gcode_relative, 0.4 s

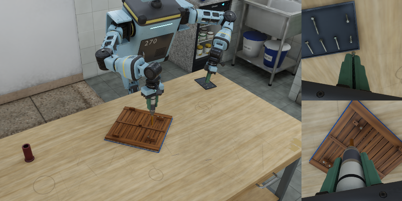R 585 -360 222, 1 0 -100, 2 -100 0, 31. L 358 265 61, 2 -23 -97, 87 -47 13, 2. Base. Camera 1628 -1096 1143, -67 47 -57, 56 83 3

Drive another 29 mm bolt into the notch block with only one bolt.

T1 G91 G1 X-28.7 Y54.2 Z17.9 A0.0 B0.0 C0.0 S1.4
T2 G91 G1 X20.6 Y-62.3 Z14.8 A-10.6 B-16.5 C-28.8 S0.0
